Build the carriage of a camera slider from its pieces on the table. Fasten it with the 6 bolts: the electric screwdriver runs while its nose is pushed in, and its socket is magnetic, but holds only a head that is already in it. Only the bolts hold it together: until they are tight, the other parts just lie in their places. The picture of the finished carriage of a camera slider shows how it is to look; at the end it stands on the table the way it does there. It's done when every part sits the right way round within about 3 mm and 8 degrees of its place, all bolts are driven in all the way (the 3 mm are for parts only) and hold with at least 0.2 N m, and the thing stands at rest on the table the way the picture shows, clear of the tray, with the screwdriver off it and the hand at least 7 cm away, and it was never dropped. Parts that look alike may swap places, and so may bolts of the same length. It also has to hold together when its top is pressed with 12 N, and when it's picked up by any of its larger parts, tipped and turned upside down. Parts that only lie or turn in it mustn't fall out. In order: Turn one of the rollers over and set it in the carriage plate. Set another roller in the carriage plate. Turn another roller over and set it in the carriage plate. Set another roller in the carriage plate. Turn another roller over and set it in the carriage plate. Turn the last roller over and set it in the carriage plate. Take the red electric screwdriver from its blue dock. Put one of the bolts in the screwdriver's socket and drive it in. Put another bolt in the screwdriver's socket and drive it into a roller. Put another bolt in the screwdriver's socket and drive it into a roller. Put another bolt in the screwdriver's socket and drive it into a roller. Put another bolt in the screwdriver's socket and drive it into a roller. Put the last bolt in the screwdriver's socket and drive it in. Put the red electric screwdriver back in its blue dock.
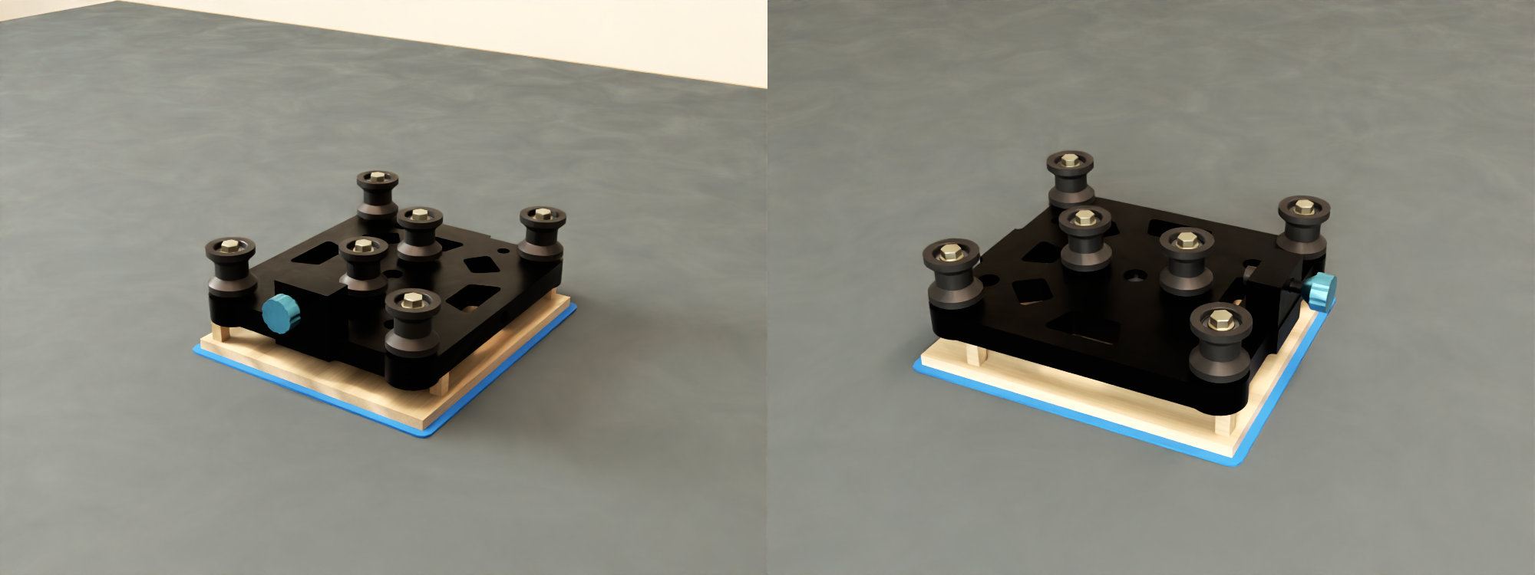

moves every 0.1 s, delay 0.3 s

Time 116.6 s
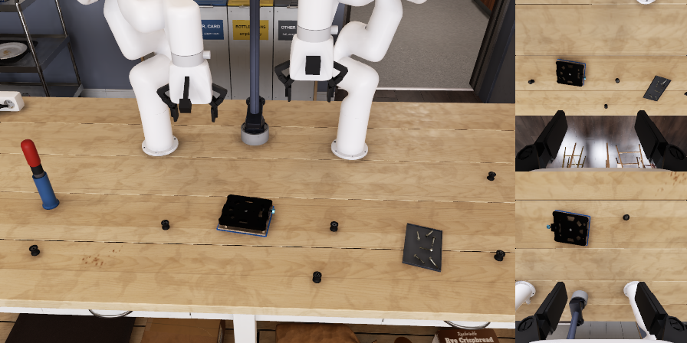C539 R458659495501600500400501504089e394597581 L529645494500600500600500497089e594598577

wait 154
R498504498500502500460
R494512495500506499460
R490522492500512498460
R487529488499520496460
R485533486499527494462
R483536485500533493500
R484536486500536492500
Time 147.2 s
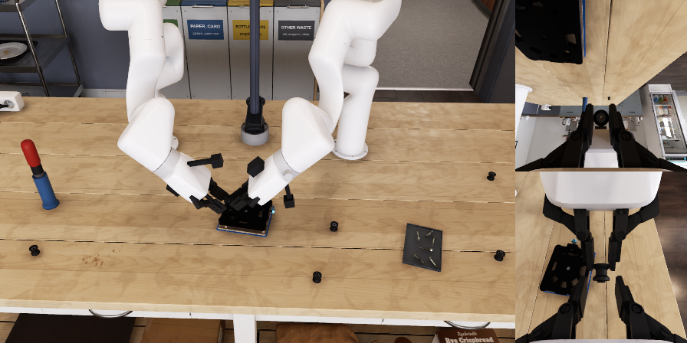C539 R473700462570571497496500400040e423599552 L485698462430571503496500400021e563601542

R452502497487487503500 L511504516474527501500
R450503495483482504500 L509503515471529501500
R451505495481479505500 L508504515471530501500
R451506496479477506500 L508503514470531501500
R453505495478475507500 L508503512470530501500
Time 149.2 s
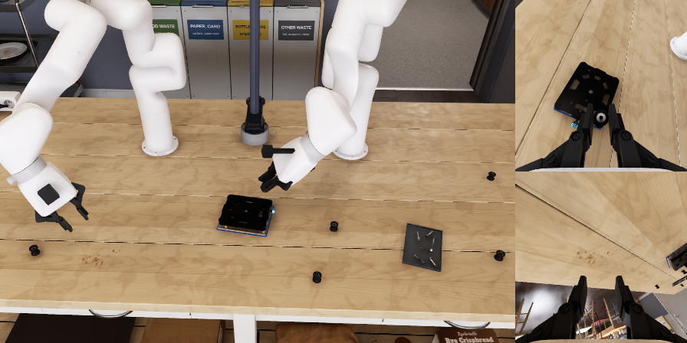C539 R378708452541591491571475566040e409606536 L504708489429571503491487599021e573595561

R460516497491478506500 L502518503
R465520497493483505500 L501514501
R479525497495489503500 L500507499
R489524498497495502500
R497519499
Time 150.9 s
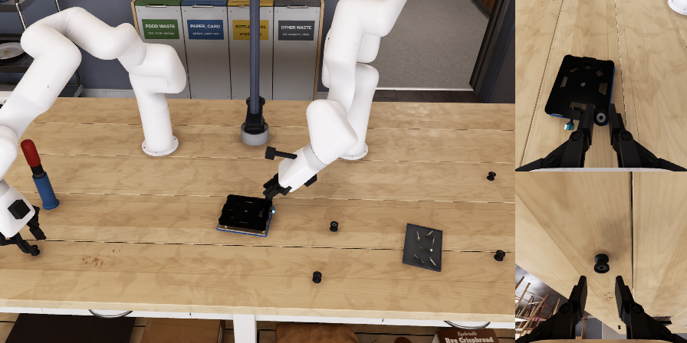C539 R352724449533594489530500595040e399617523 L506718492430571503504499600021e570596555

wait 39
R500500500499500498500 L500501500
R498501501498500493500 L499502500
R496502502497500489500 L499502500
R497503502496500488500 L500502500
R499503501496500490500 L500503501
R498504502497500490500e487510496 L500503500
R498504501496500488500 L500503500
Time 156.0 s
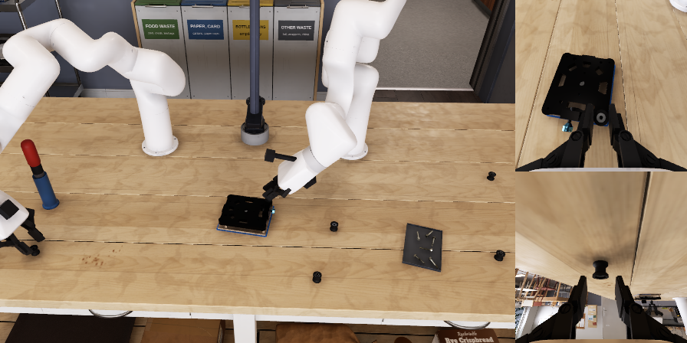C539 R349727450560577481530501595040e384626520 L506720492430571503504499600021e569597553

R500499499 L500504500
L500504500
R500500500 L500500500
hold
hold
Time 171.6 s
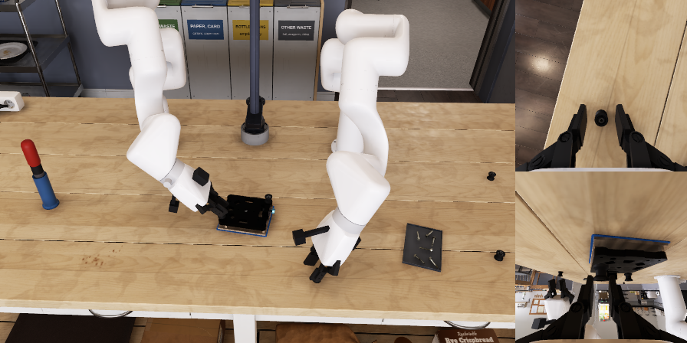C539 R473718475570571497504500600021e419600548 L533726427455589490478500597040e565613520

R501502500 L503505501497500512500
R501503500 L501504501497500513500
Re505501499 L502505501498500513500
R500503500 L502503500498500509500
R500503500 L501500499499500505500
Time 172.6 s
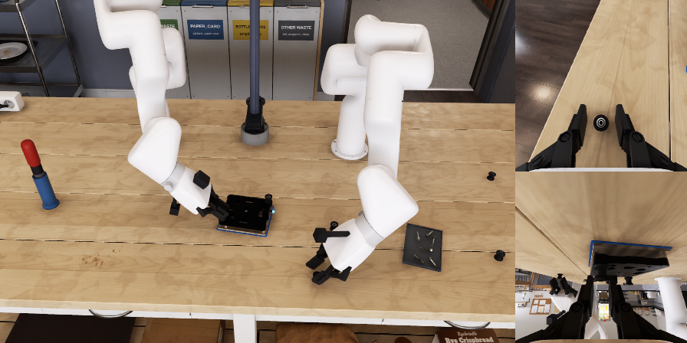C539 R473721475571571497504500600021e421601547 L534729427431571485478499598040e575616516

hold
hold
R500500501500500500514 L500500500500500500470
R500500501500500500508
hold
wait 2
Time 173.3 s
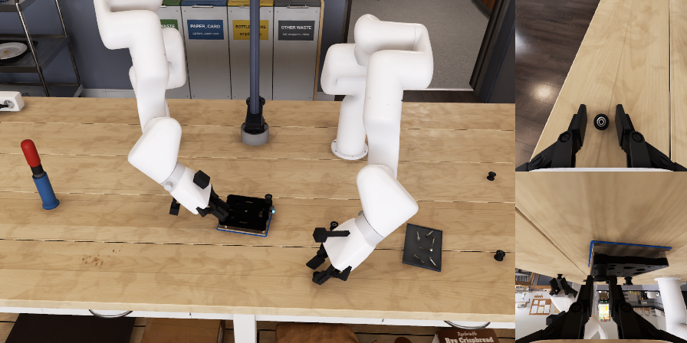C539 R473721475570571497504500600029e421601547 L534728427431571485478500598036e575616516

hold
hold
hold
hold
hold
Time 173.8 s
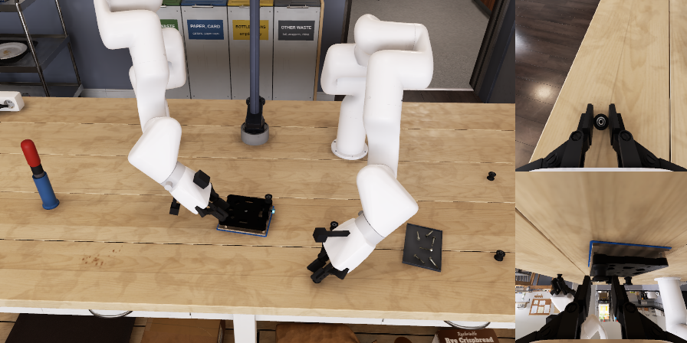C539 R473721475570571497504500600029e421601547 L534728427431571485478500598021e575616516

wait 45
R500496500 L500496500
R500487499 L500487500
R500479498503503500511 L498476501501498501500
R498475498510510499500 L494467505505495501500
R497477497518518499500 L489466510513490502500
R497483495525525499500 L484472514522482504500
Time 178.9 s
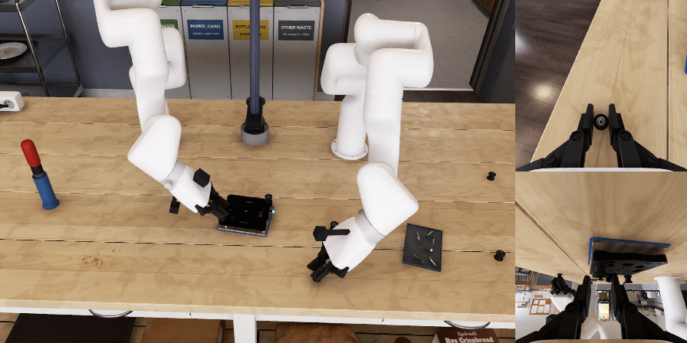C539 R473717475570571497505500600029e419599550 L534725428431571485478500597021e575613519

R498488495529529499500 L483481517528475505500
R497491495531531498500 L481485517530472506500
R497492495531531498500 L483488515531472505500
R497494496530530499500 L485492515532472505500
R497494495530530499500 L484494515531472504500
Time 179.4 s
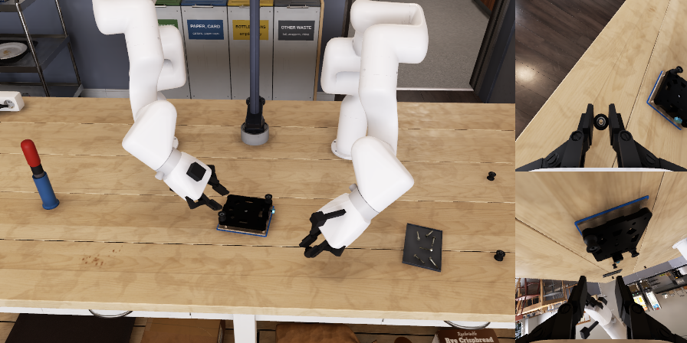C539 R472707472570571496544461581040e417598555 L526710434431571488450465579021e572606529

R496495495531531499500 L483494515532472504500
R496495494531531498500 L484494514532472504500
R496495494531531498500 L485495514532471503500
R496496494530530499500 L484495514532472502500
R497497494530530499500 L483495514532472502500
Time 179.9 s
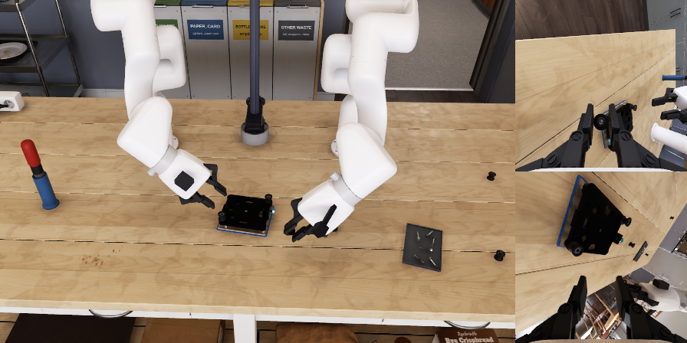C539 R470704470570571497571430512040e417598556 L518706443430571493429431512021e570603534

R497496493530531499500 L484495514532471502500
R496496493530530499500 L483496516531472501500
R497495492530530498500 L482495515531472501500
R497496492530530498500 L480495516531473500500
R499495492528528499500 L480497516529475500500
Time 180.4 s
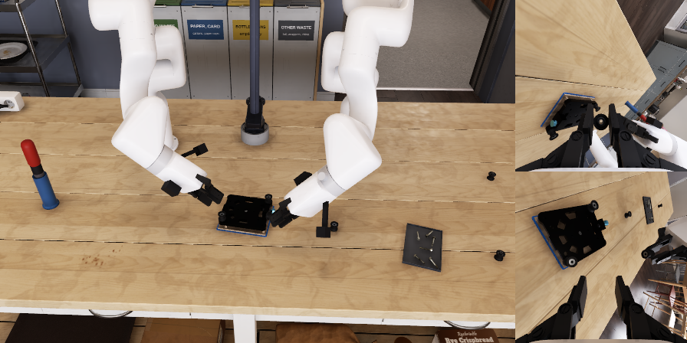C539 R468702467570571497553444437040e417598555 L509704451429571498446444437021e568602538

R501495492525525499500 L479495514525477500500
R504496494520520499500 L481496511520482500500
R507498496516516499500 L480497510515487500500
R510498497511511499500 L482498506510491500500
R511498498 L486499503
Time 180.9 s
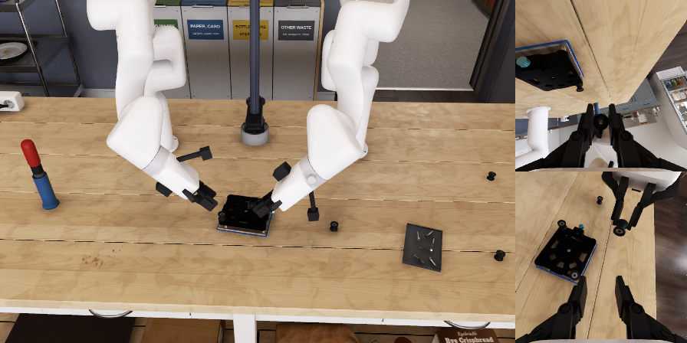C539 R467699463571571497509487401040e417598553 L498701459429571502486488402021e566600542

R508500499 L491500501
L496500500500500500500
R501500500
hold
L500500500
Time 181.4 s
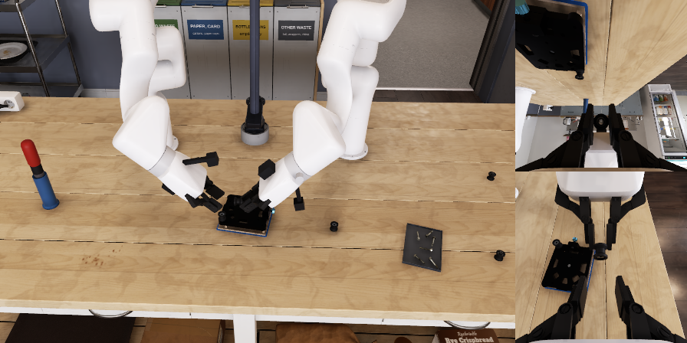C539 R472699462571571497496500400040e418599552 L490700461429570503496500400021e565601541

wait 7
R502500500
R505500500
R509500500
R512501500
R512501500
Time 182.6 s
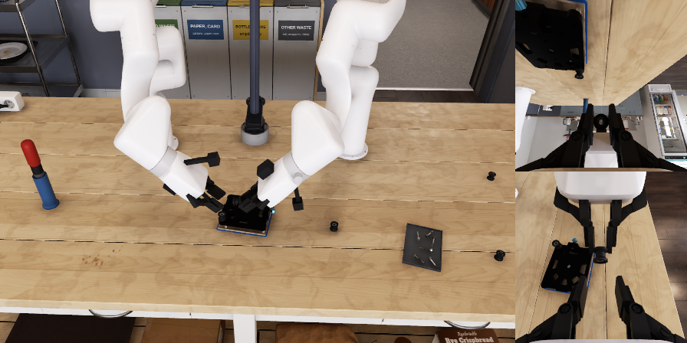C539 R473699462571571497496500400040e418599552 L490700461429570503496500400021e565601541

R510500500
R507499499
R506500500
R504500500
hold
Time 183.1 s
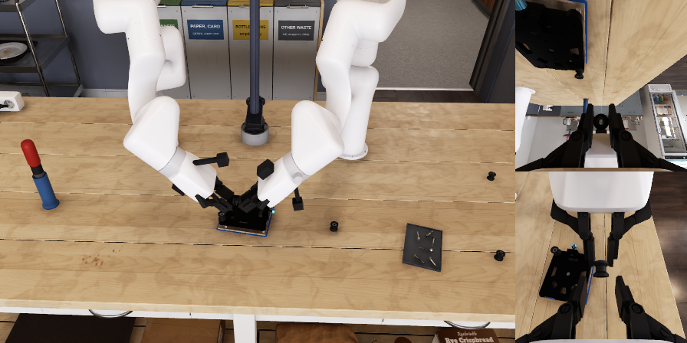C539 R478699462571571497496500400040e420599551 L490700461429570503496500400021e565601541

hold
R499500501500500500470
hold
R500500500
hold
hold
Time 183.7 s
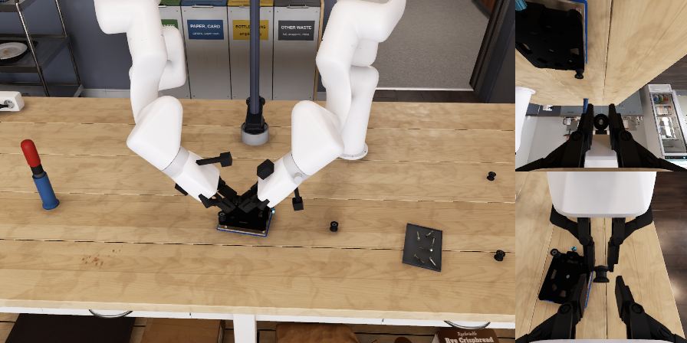C539 R479699462571571497496500400040e420599551 L490700461429570503496500400021e565601541

hold
hold
hold
hold
hold
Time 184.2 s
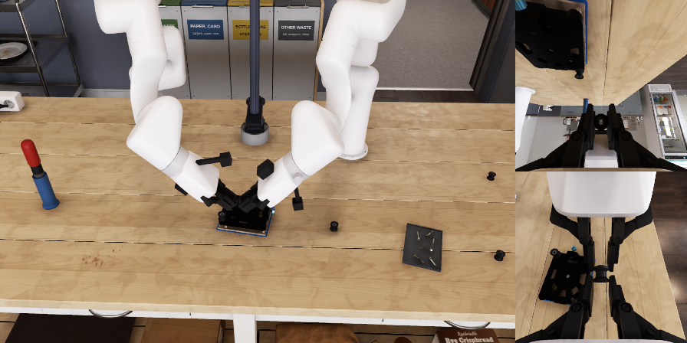C539 R479699462571571497496500400021e420599551 L490700461429570503496500400021e565601541

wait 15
L500500500500500500519
hold
hold
hold
hold
hold
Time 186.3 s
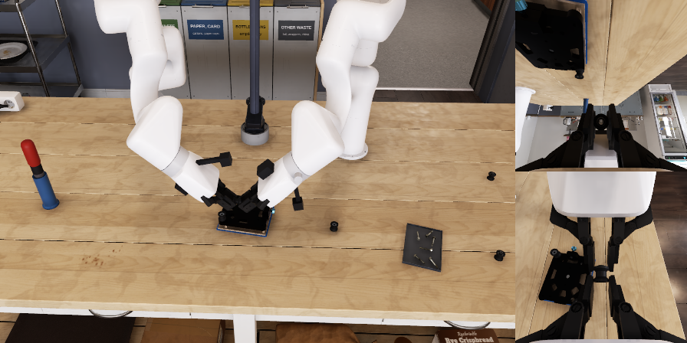C539 R479699462571571497496500400021e420599551 L490700461429570503496500400025e565601541

hold
R497501503 L507500500
R493502510498498500500 L517500499
R492503515491491501500 L528501499494505499500
R495503519482482501500 L534504503485515497500
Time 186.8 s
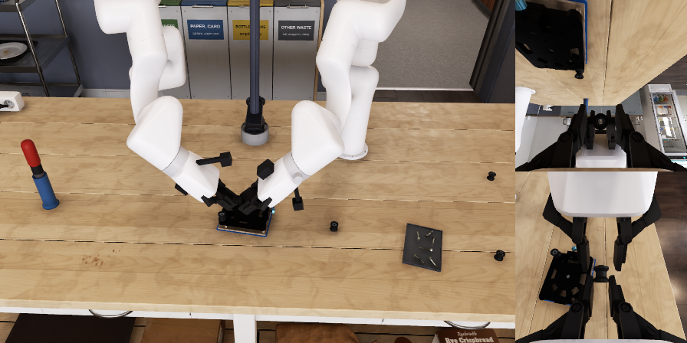C539 R479699462571571497496500400021e420599551 L490700461429570503496500400040e565601542

R499504520475474501500 L536505504477523496500
R499504519470471501500 L535505505472529495500
R499503517469470502500 L530505506471532494500
R500503515470470502500 L526505506471533493500
R501503514470469502500 L526506505471534493500
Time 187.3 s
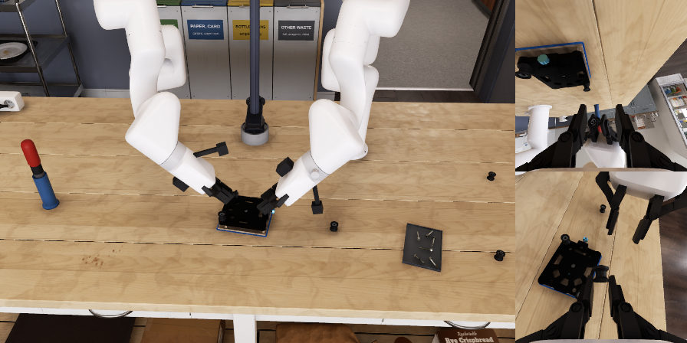C539 R477701471571571497526470408021e417597558 L507702462433574501471475407040e570598547

R500502514470469501500 L523505505472535493500
R500502513470470501500 L523506505473536492500
R501502513469469501500 L523505504473537492500
R501503514469469502500 L523506505475538492500
R500502513470470502500 L522506505476537492500
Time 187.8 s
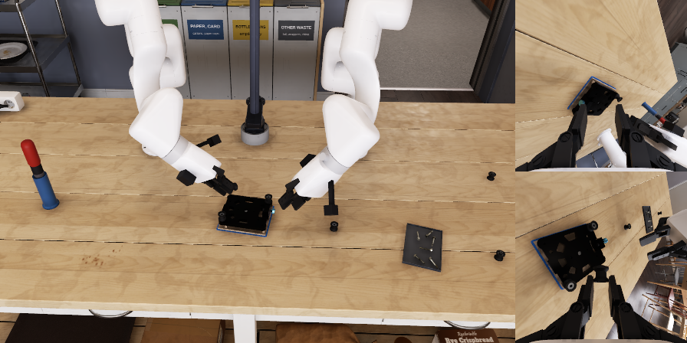C539 R476702478571571497566433465021e416596563 L521705465443582498423446466040e572597552

R500503513470469501500 L524507506477538491500
R500503513470469501500 L524507506478539491500
R500504513469470501500 L524509506479539491500
R501505514470470501500 L524512506481539491500
R501506515470469502500 L524516506483537491500
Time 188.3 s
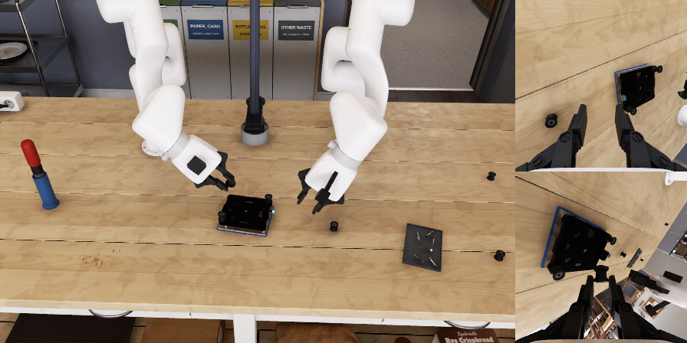C539 R477704485571571497564438545021e414595567 L534708468454589495422462549040e574596557

R501507515470471502500 L522519504485532492500
R500510516473473501500 L516522504490524494500
R500512516477476501500 L510523503494514496500
R500515512484484501500 L504521501497506498500
R501520509 L501517500
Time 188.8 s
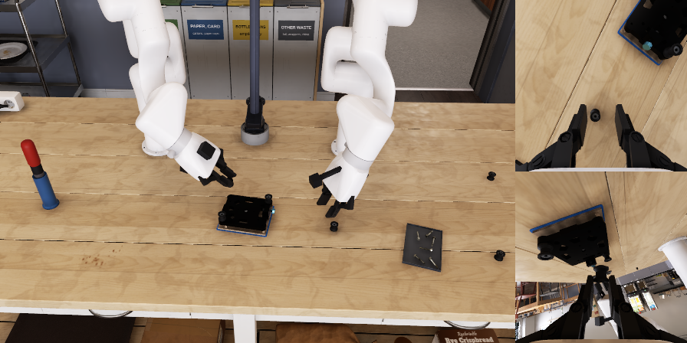C539 R477707493571571496524482595021e413595571 L547716470465593493469495595040e575596556

R500519505499499500500 L500509500
R500514501
R500508499
hold
hold
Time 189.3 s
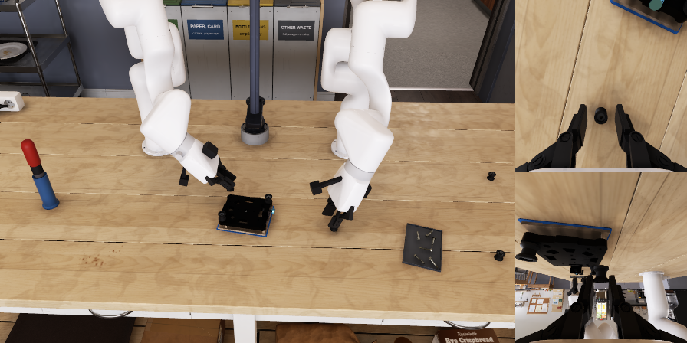C539 R477716498571570497505500600021e416596566 L548725471466594493478500597040e573597551

hold
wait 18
R500501500 L501500500499500503500
R500502500 L502501500498500509500
R500502500 L504502500498500512500
R500502500 L503503500498500511500
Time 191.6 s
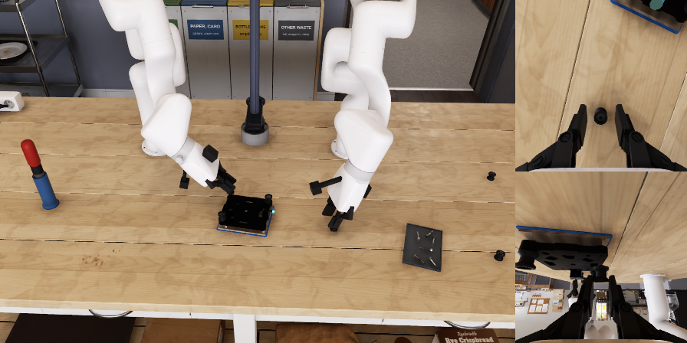C539 R477717498571571496505500600021e416596565 L548725471466594492477500597040e573597551

L502503500498500510500
R500502501 L503504500498500510500
R499502501 L503504500497500511500
R499503501 L502504500497500513500
R500502500 L502504501497500513500
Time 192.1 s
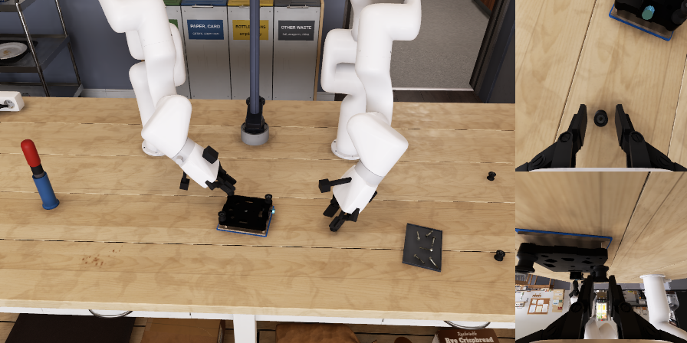C539 R477718498571571496505500600021e417596564 L550726471449585489478499597040e575598547

R500502500 L503503501497500512500
R500503500 L502502500499500508500
R500503500 L501501500500500503500
R500503500
R500503500 L500500500
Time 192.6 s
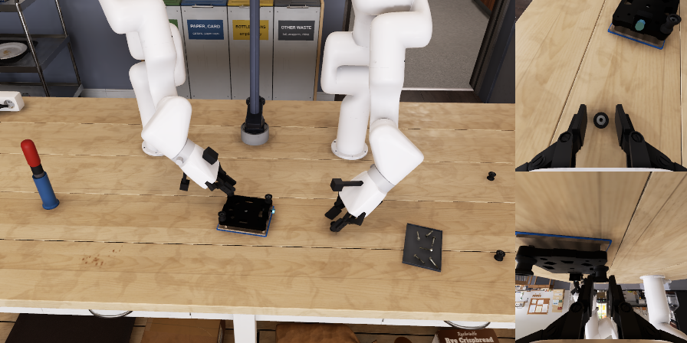C539 R477719499571571497505500600021e417596563 L551728471432572485478500597040e577600541

R500504500
R500503500
R500503500500500500514 L500500500500500500470
R500500500500500500508
hold
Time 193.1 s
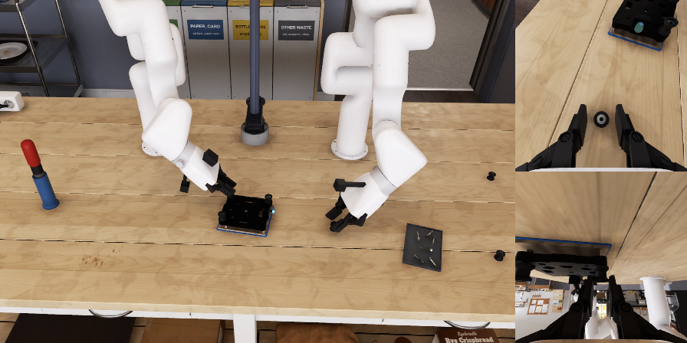C539 R477721498571571496505500600021e418596561 L551728471431571485478499598040e577600541

hold
hold
hold
hold
hold
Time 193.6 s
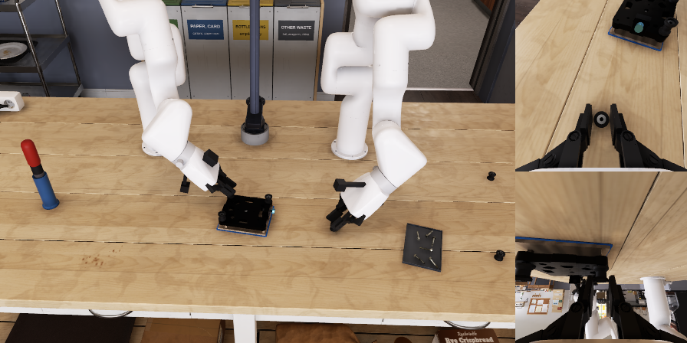C539 R477721498571570496505500600021e418596561 L551728471431571485478499598021e577600541

hold
hold
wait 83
L500495500
L500486500
L495476499
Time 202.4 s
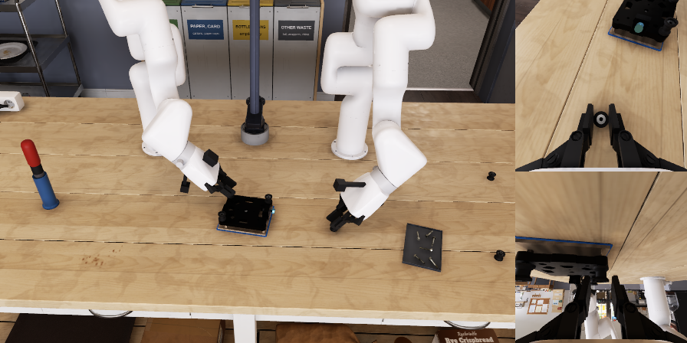C539 R477721498571570496505500600029e418596561 L551728471431571485478499598021e577600541

L484469500500502500500
L470467499500505500500
L459475499501507499500
L452483499500508500500
L448489498500509500500
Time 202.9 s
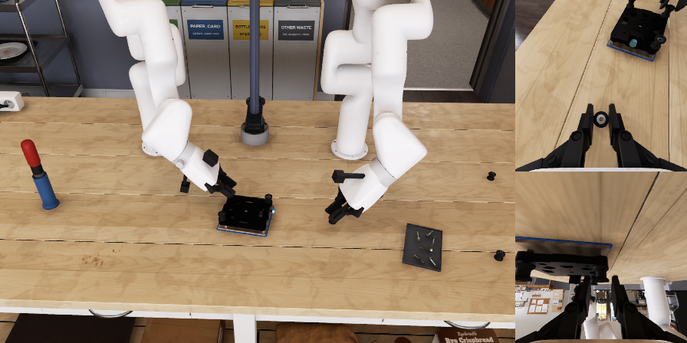C539 R477721498571570496505500600029e418596561 L546717471431571485479500598021e577597552

L448493497500509500500
L447495498500510501500
L450497498499508501500
L456503498500506500500
L466509499500503500500
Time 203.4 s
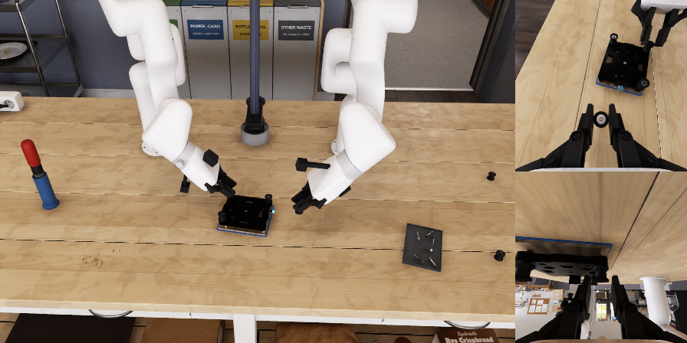C539 R477721498571571497505500600029e418596561 L520710470430571498496499600021e572597549

L478516499
L489518500499500501500
L497517500
L500510499
hold
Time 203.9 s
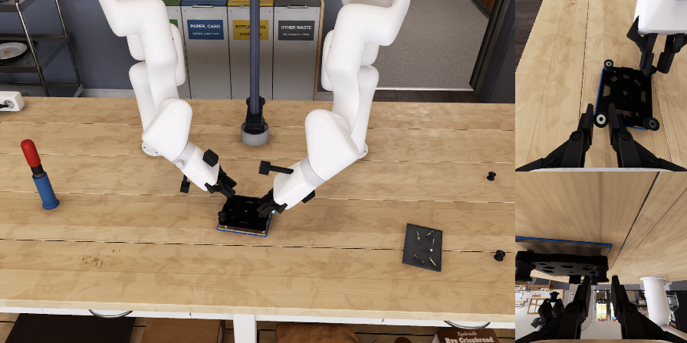C539 R477721498571571496505500600029e418596561 L501714469430571503504499600021e567601540

hold
hold
hold
hold
hold
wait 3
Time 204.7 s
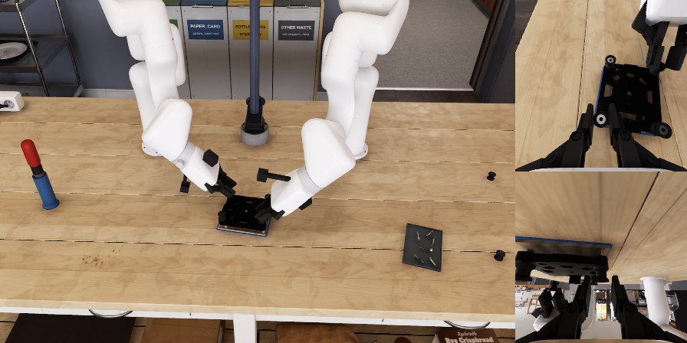C539 R477721498571570496505500600029e418596561 L501718469429571503504500600021e566602538

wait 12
L500502500
L500504500
L500506500
L500506500
L501506500
L501505500
L500503500
L500503500
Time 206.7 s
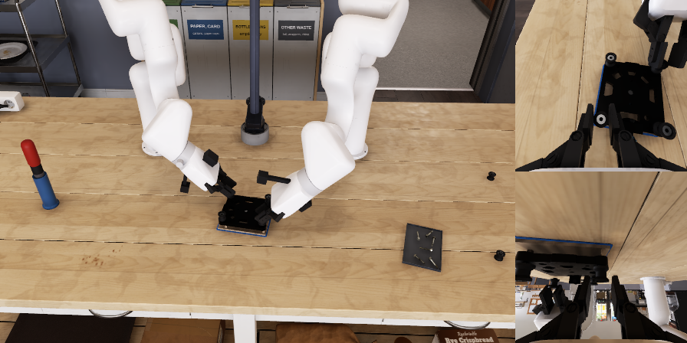C539 R477721498571570496505500600029e418596561 L501720469429571503504500600021e566602537

L500504500
L500500500
hold
L500500501
hold
hold
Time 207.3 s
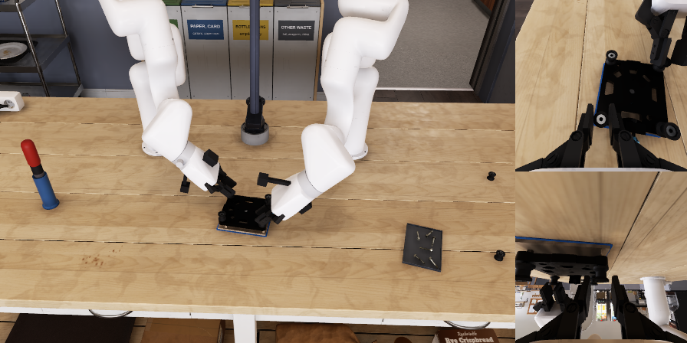C539 R477721498571570496505500600029e418596561 L501721469429571503504500600021e565603536

hold
L500500500500500500515
L500500500500500500508
hold
hold
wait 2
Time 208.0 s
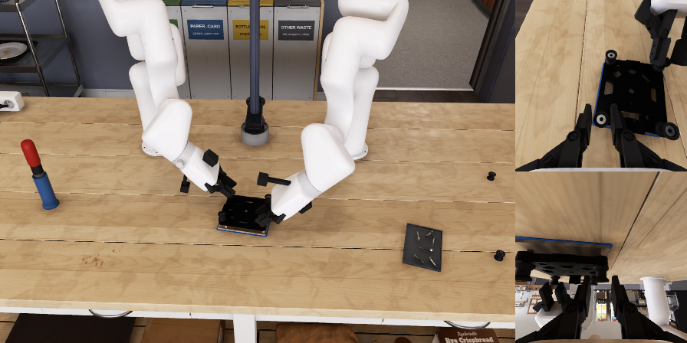C539 R477721498571570496505500600029e418596561 L501721469429571503504500600029e565603536

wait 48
L500493500
L501483500500500500511
L510475497500500499500
L524473495
L538477492501499498500
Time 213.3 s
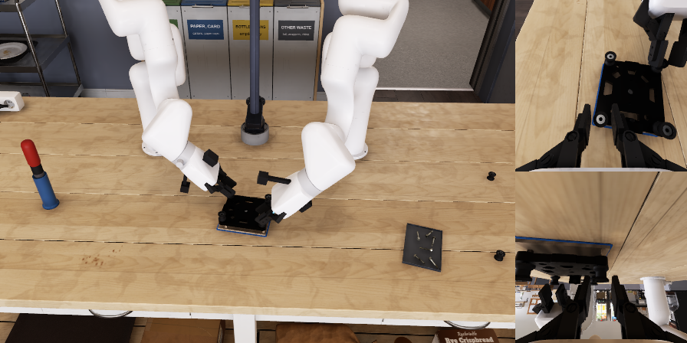C539 R477721498571570496505500600029e418596561 L501717469429570503504500600029e566602539

L547486493501499497500
L551495493501499497500
L553498491501498497500
L552501492501498496500
L551501491501499496500
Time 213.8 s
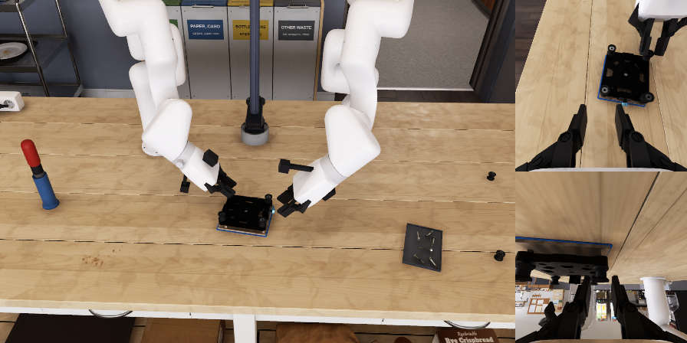C539 R477721498571570496505500600029e418596561 L521708465432574502502499600040e572598547

L553501490501498496500
L555502490501497495500
L553501490501498495500
L553501491501498494500
L552501492501497494500
